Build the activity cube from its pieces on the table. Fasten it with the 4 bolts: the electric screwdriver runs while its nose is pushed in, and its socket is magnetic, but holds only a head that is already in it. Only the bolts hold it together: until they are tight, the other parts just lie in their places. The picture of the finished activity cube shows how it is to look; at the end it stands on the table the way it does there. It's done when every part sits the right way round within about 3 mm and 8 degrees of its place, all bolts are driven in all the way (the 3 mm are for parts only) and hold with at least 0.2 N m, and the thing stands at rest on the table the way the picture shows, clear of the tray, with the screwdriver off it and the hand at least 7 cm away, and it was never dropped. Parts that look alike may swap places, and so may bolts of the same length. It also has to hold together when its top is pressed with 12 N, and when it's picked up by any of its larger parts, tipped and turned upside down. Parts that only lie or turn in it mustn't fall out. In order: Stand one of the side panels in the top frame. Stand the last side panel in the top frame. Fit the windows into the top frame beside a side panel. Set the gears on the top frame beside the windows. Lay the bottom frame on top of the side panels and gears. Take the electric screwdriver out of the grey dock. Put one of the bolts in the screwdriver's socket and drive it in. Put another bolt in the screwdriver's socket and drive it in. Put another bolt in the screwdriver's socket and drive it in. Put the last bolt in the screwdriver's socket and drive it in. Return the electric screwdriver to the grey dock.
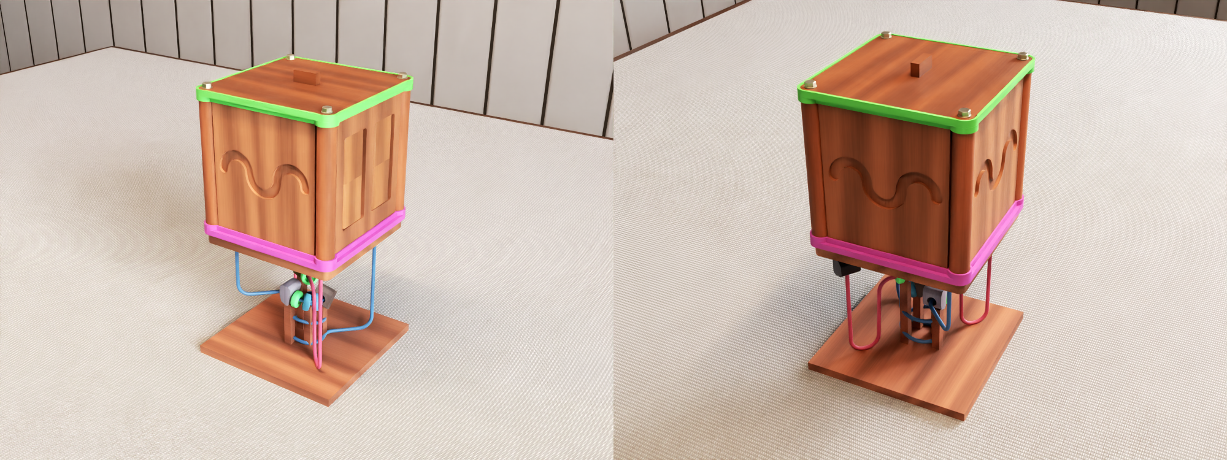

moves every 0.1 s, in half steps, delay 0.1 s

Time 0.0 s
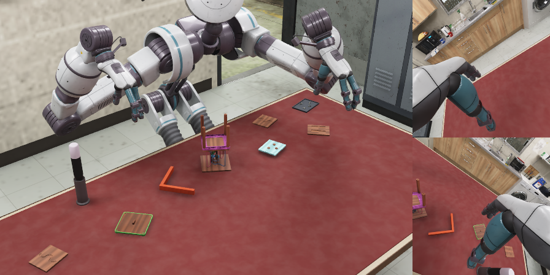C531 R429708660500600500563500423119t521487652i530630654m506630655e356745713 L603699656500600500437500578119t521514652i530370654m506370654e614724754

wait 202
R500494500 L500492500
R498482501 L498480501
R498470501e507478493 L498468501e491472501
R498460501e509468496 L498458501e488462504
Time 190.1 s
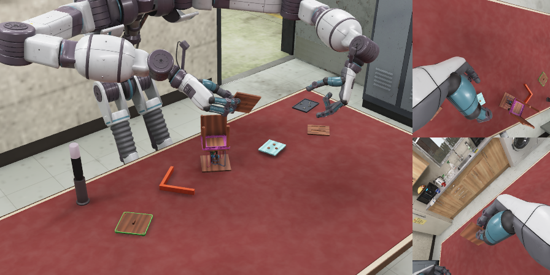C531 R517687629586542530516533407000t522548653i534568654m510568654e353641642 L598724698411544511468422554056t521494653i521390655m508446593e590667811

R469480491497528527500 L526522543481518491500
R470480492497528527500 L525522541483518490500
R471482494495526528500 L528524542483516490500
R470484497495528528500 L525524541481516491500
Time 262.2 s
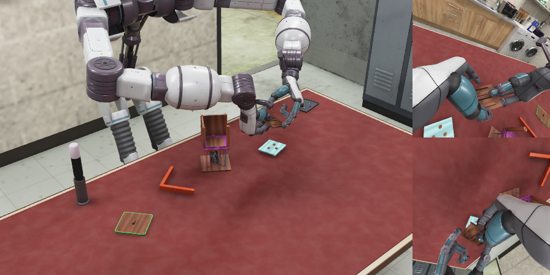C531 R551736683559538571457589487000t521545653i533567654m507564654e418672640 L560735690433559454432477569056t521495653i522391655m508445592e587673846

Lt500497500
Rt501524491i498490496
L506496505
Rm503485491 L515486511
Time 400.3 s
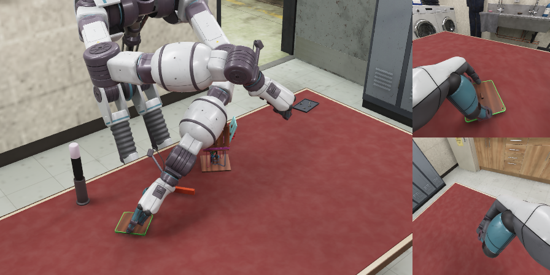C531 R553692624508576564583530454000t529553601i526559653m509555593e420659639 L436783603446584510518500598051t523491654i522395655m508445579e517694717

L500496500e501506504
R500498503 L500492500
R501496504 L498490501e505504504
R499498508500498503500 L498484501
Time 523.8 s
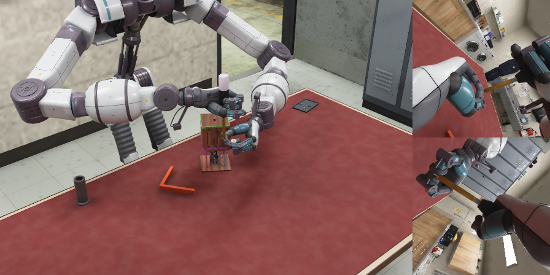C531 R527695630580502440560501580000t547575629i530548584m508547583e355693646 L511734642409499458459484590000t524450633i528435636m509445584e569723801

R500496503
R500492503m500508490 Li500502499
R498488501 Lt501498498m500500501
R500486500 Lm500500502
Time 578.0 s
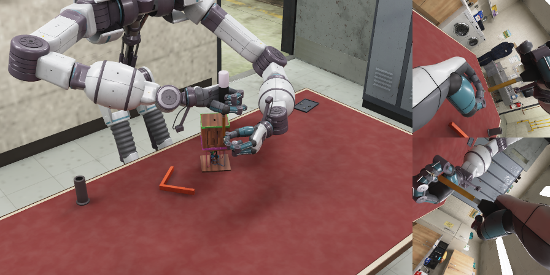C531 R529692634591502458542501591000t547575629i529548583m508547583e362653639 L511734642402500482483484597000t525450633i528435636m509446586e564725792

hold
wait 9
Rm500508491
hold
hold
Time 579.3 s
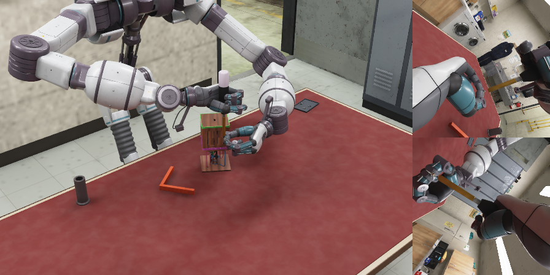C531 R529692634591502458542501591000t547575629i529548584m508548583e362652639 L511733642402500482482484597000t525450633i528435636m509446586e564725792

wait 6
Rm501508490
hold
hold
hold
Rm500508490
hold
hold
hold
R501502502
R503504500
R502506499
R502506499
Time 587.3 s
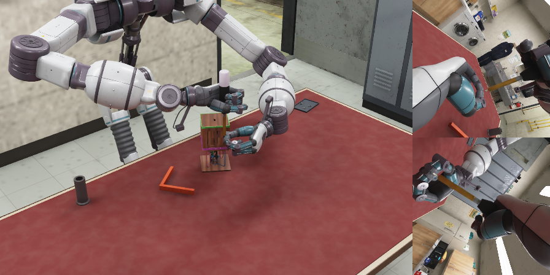C531 R530691634591502458542501591000t547575629i530549584m508548583e362652639 L511733642402500482483484597000t525449633i529436635m508446587e564725792

R491478501 L519498513499500498500t501492495i501507496m500500497
R476470498501498502500 L533488525498500494500t501492496
R453468497 L543478543497500490500t500496498i498503499m500500501
R430470501501496502500 L550462563496498484500t501495497i499504498e545456566
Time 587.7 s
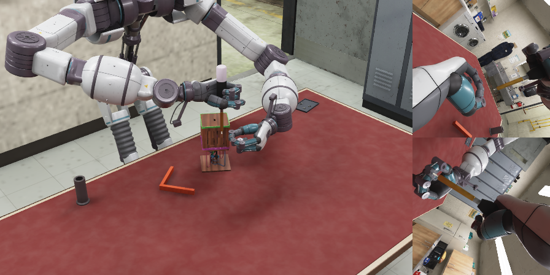C531 R526686633591502458542501591000t547575629i530549584m508548583e359649640 L516732646402502482482485597000t524448633i530437635m508445583e566725795

R413480516 L546454581495498476500t501496498i499503499m500500502
R414494535501496502500e421486530 L535446593492498469500t501496498i500502499m500500502
R426512555501494502500 L518450593493498466500
R452522574501494502500 L496462584492498464500t501497498i500502499m500500502
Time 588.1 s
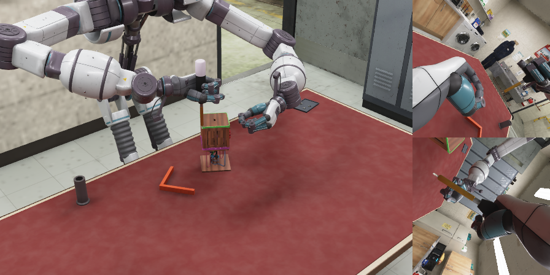C531 R509683638592502460539501592000t547575629i530549584m508548583e344645645 L525723663404520479478494597000t523448633i528437635m508446586e576713811

R475536585501496504500e474528509 L474484570492500464500t501496497i500503498
R497532591501496502500 L453494554492500464500t501495497
R507532589501496502500i500506489m499507489 L439508539493498466500t502494497i501504498e524438527
R515526576501496502500e517536493 L435514519492498471500t502492496i501506497m500500499
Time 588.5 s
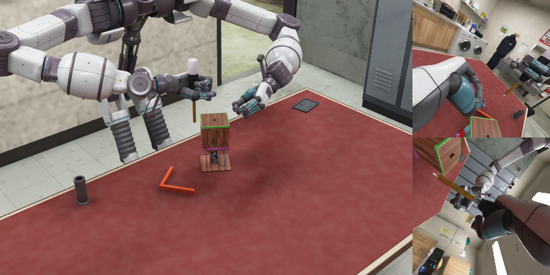C531 R505690657593502463537501593000t547575629i530549584m508548583e337652648 L519722677413543475476506597000t523449633i528436635m508446587e583701827

R516528563e526526489 L435528509495500476500m500500498
R518530556501496502500e529526486 L438538503496500481500t502494496i501505497
R520530552m500508490e527538490 L450542499497500485500t502495497i501504498
R522524544e525544494 L459536495496500488500
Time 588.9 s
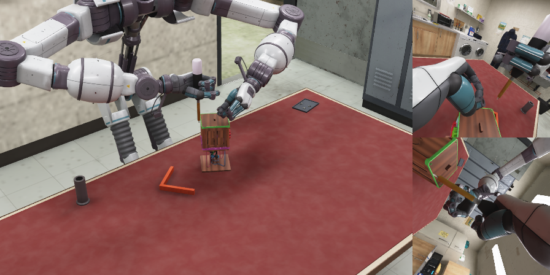C531 R509696669594503465535501594000t547575629i529548583m507547583e341660646 L506728679421555472476515596000t523448633i528436635m508446585e586691825

R513524532 L475534496t502493496i501506497
R506522518i501506489 L487528499i501505497
Rm501508490 L499510498
hold
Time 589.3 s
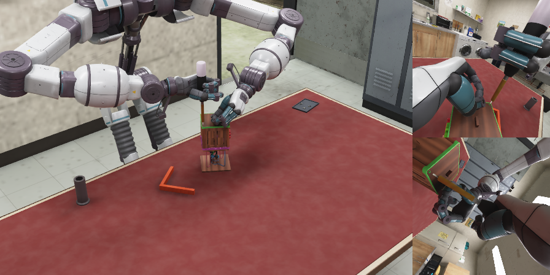C531 R512701675594502465535501594000t547575629i529548583m507548583e344668645 L502734678424558472477516596000t524448633i529436635m508446585e585694822

L500500500i500506497
hold
hold
Li501505497
Ri501506490 Lt502494497
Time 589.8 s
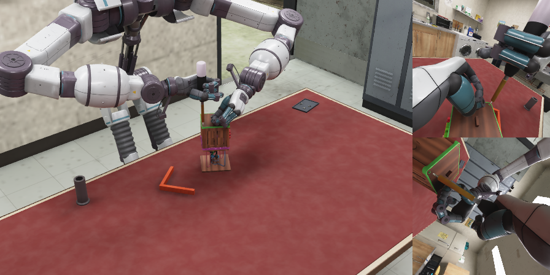C531 R512701675594502465535501594000t547575629i529548583m508548583e344668645 L502735678424558472477516596000t523448633i528436635m508446585e585694822

hold
Lt502493496
hold
Rm500508490
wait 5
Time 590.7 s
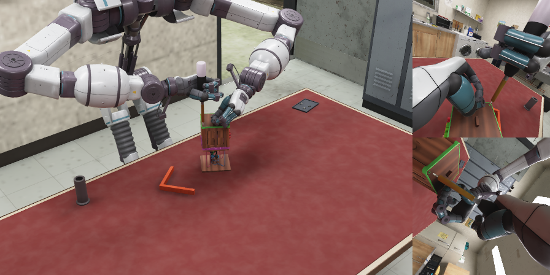C531 R512701675594502465535501594000t547575629i529548583m508548583e344668645 L502735678424558472477516596000t523448633i528436635m508446585e585694822

hold
hold
hold
hold
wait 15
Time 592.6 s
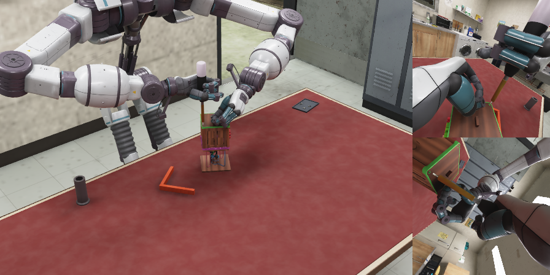C531 R512701675594502465535501594000t547575629i529548583m508548583e344668645 L502735678424558472477516596000t523448633i528436635m508446585e585694822

hold
Rm499508491
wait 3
Rm500508490
hold
hold
Ri502506489
Rm501508490
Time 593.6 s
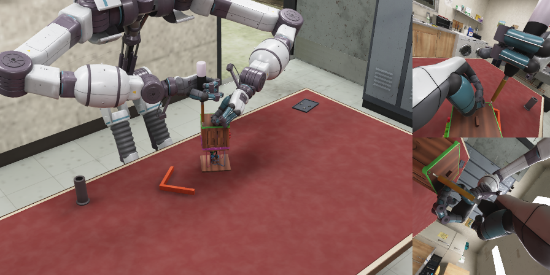C531 R512701675594502465535501594000t547575629i529549584m507548583e344668645 L502735678424558472477516596000t523448633i528436635m508446585e585694822

hold
hold
hold
Ri501506490
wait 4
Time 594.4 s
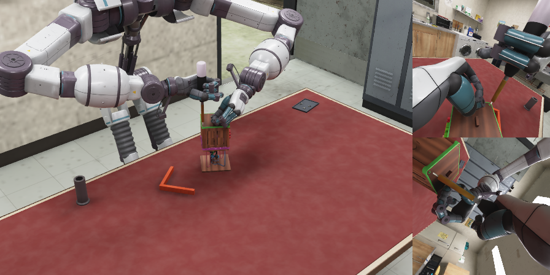C531 R512701675594502465535501594000t548575629i530549583m508548583e344668645 L502735678424558472477516596000t523448633i528436635m508446585e585694822

Ri500506490m499508490
hold
hold
hold
hold
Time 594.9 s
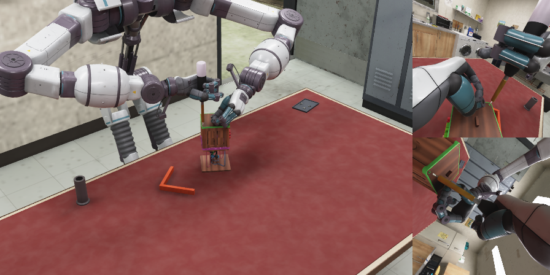C531 R512701675594502465535501594000t547575629i529549584m507548583e344668645 L502735678424558472477516596000t523448633i528436635m508446585e585694822

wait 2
R500500500
R502502499m501507489
R502504499
R502504499
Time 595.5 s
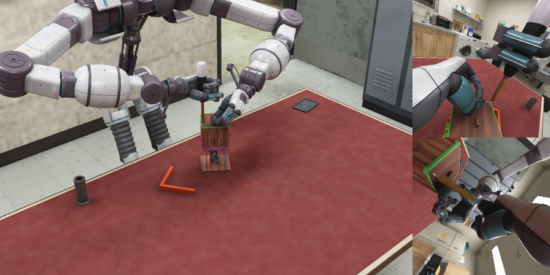C531 R512701675594502465535501594000t547575629i529549583m508548583e345668645 L502735678424558472477516596000t523448633i528436635m508446585e585694822

hold
Ri501506490
R500500500
hold
hold
Rm500508490
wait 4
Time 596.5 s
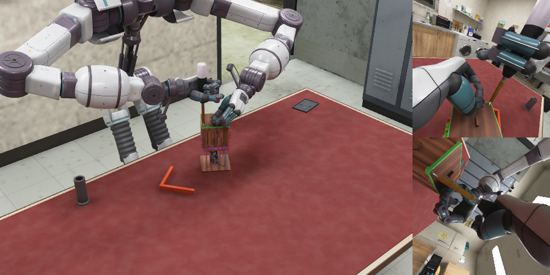C531 R512702674594502465535501594000t547575629i529549583m508548583e345668645 L502735678424558472477516596000t523448633i528436635m508446585e585694822

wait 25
R501500502
hold
R500502500
Rm499508490
R500502500
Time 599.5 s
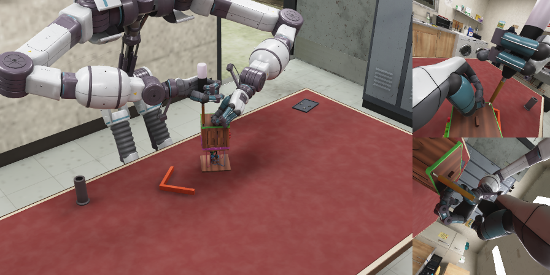C531 R512702674594502465535501594000t547575629i529549583m508548583e345669645 L502735678424558472477516596000t523448633i528436635m508446585e585694822

R500502500i502506490
R500502500
Rm500508490
hold
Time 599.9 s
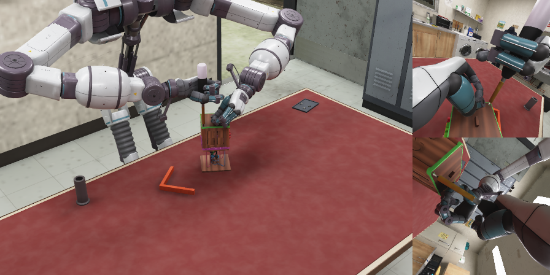C531 R512702674594503465535501594000t548575629i530548583m507548583e345669645 L502735678424558472477516596000t523448633i528436635m508446585e585694822

R498502501
hold
Ri501506489m501508490
hold
hold
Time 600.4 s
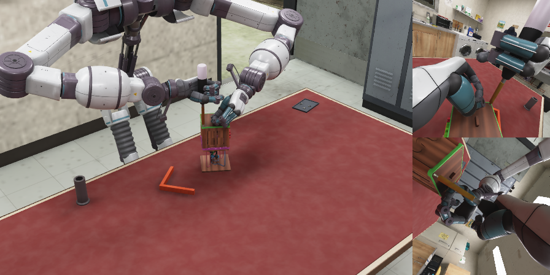C531 R512703674594503465535501594000t548575629i530548583m507548583e345669645 L502735678424558472477516596000t523448633i528436635m508446585e585694822

R500498500
hold
hold
hold
hold
Ri500506490
hold
Rm500508490
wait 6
Rm499508490
hold
hold
hold
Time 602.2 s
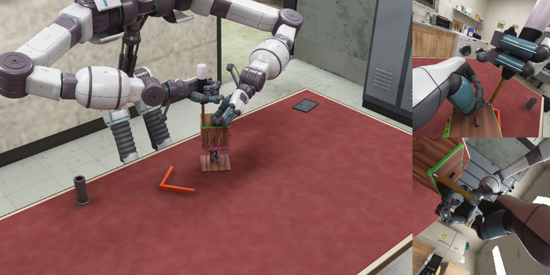C531 R512703674594502465535501594000t547575629i529549583m507548583e345669645 L502735678424558472477516596000t523448633i528436635m508446585e585694822

Ri501506490
Rm500508491
hold
hold
Rm501508490
hold
hold
hold
Ri501506490
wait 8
Rm500507489
hold
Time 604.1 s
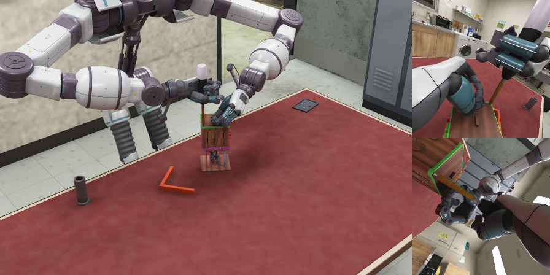C531 R512703674594502465535501594000t547575629i530549583m508548583e345669645 L502735678424558472477516596000t523448633i528436635m508446585e585694822

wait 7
Rm499508490
hold
hold
Rm500508490
hold
hold
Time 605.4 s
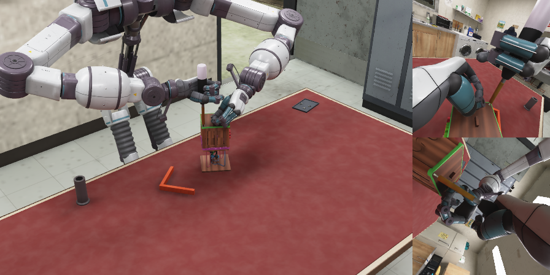C531 R512703674594502465535501594000t547575629i529549583m507548583e345669645 L502735678424558472477516596000t523448633i528436635m508446585e585694822

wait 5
R500504500
R500510500
R501512502m501508490
R501512502
R502516499
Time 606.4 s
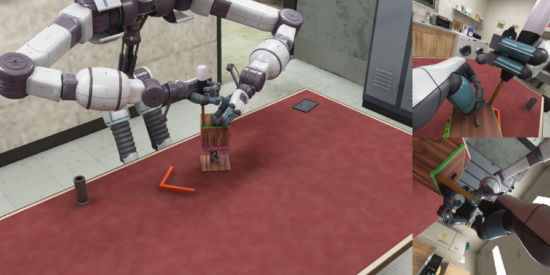C531 R512704674594503465535500594000t547575629i529549583m507548583e345670645 L502735678424558472477516596000t523448633i528436635m508446585e585694822

R502512499
R503508500
R503510500
R503510500
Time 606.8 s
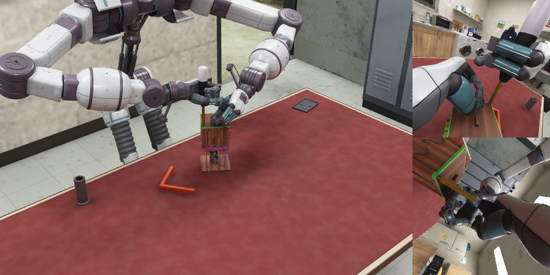C531 R513705675594504465535501594000t547575629i529549583m508548583e346670644 L501735678424558472477516596000t523448633i528436635m508446585e585694822

R503510500
R503510500
R503512500m500508490
hold
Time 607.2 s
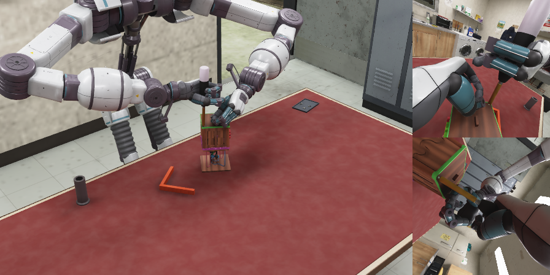C531 R513706675594505465535501594000t547575629i529549583m508548583e347670644 L501735678424558472477516596000t523448633i528436635m508446585e585694822

hold
hold
R500512500
hold
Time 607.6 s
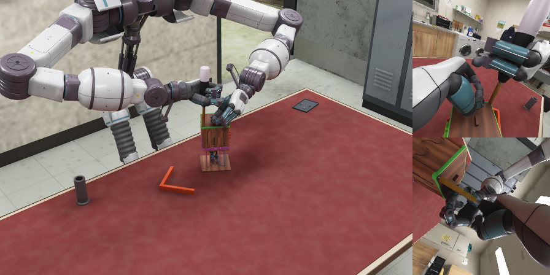C531 R514706675594506465535501594000t547575629i529548583m507548583e347670644 L501735678424558472477516596000t523448633i528436635m508446585e585694822

hold
hold
hold
hold
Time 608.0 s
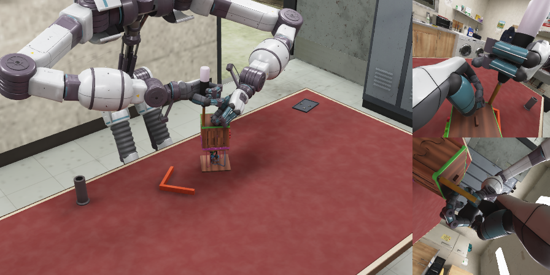C531 R514706675594506465534501594000t547575629i529549583m507548583e347670644 L501735678424558472477516596000t523448633i528436635m508446585e585694822

Ri502506490
hold
hold
Re470618534
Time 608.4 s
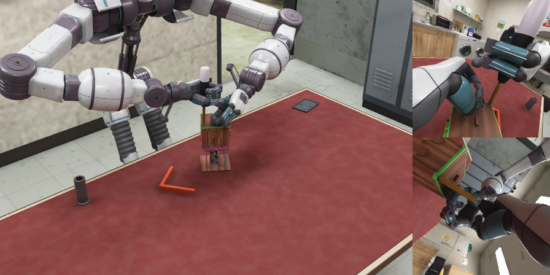C531 R514706675594506465534501594000t547575629i530548583m507548583e347670644 L501735678424558472477516596000t523448633i528436635m508446585e585694822

hold
R497512492
hold
hold
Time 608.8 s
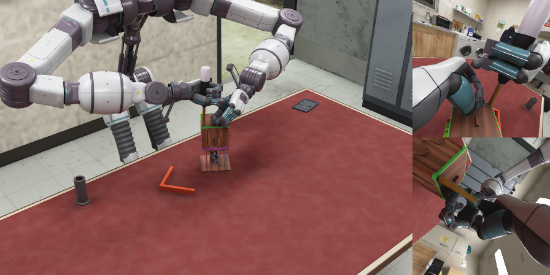C531 R514707675594506466534502594000t547575629i530548583m507548583e345681647 L501735678424558472477516596000t523448633i528436635m508446585e585694822

hold
Rm501507489
Ri501506490
hold
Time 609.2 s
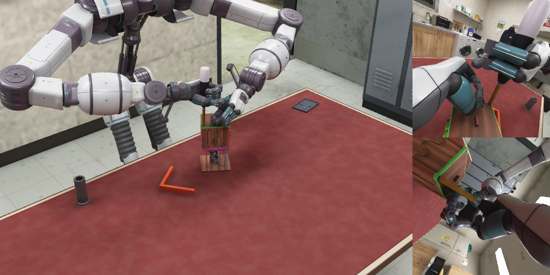C531 R514707675594506466534501594000t547575629i530548583m508548583e345681647 L502735678424558472477516596000t523448633i528436635m508446585e585694822

hold
R500510500
hold
hold
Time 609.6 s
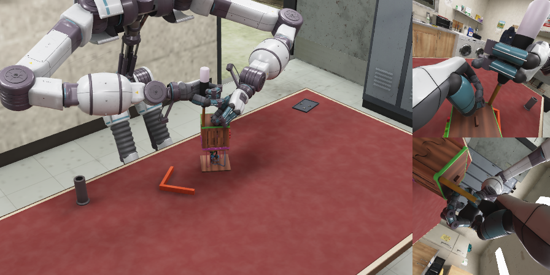C531 R514707675594506466534501594000t547575629i530548583m508548583e345682647 L501735678424558472477516596000t523448633i528436635m508446585e585694822

hold
hold
R499512498
hold
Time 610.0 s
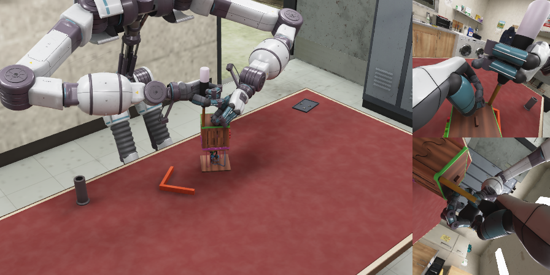C531 R514707675594506466534501594000t547575629i530549583m508548583e345681647 L501735678424558472477516596000t523448633i528436635m508446585e585694822

hold
hold
hold
R500510500
hold
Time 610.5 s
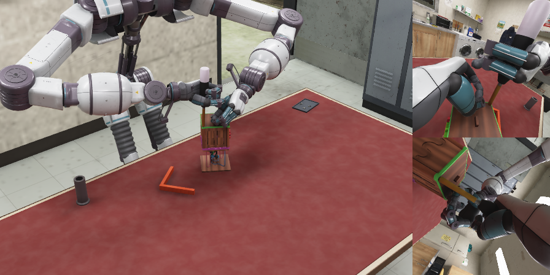C531 R514707675594506466534501594000t547575629i530549583m508548583e345681647 L501735678424558472477516596000t523448633i528436635m508446585e585694822

hold
hold
Ri501506489e490548517
hold
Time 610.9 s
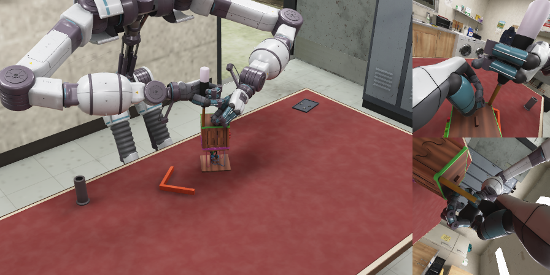C531 R514707675594506466534502594000t547575629i530549583m508548583e345682647 L501735678424558472477516596000t523448633i528436635m508446585e585694822

hold
hold
hold
Rm500508490
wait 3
R499508498m501508490 L500504497
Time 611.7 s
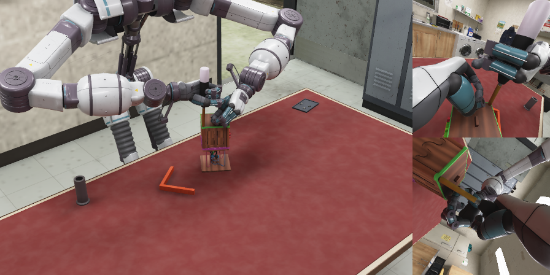C531 R514707675594506466534501594000t547575629i529548583m507548583e344684648 L501735678424558472477516596000t523448633i528436635m508446585e585694822

R496506498 L500508497
R494502499 L499510498
R493500500 L499508498
R494498499 L499508498
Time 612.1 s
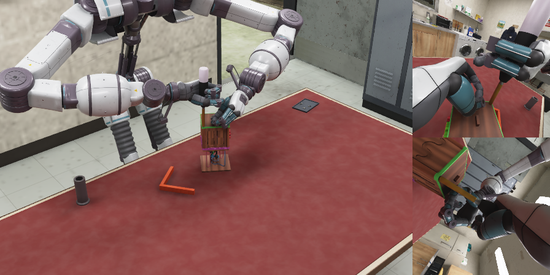C531 R513706675594505466534501594000t547575629i529548583m508548583e343684648 L501736678424558472477516596000t523448633i528436635m508446585e585695821

R494500499 L500508500
L500506500i501506497
R497504500 L500506500
hold
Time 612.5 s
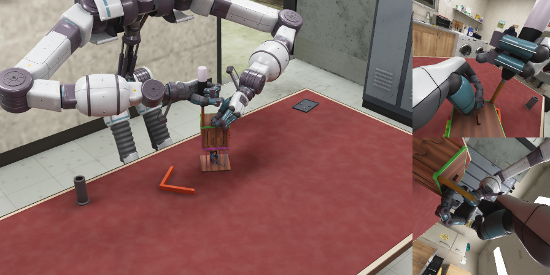C531 R512706675594504466534501594000t547575629i530549583m508548583e342685649 L501737678424558471477517596000t523448633i528436635m508446585e584695821

L500506500i501505497
L500506500
Ri501506490 L500506500
Rm500508490 L500506500i501506497
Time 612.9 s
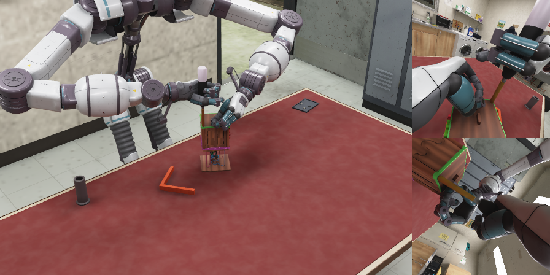C531 R512705675594503465535501594000t547575629i530549583m508548583e342685649 L501738678424558472477516596000t523448633i528436635m508446585e584695821

hold
hold
Li501505497
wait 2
R497502500 Li501506497
R497500500
R498498501
R500496500
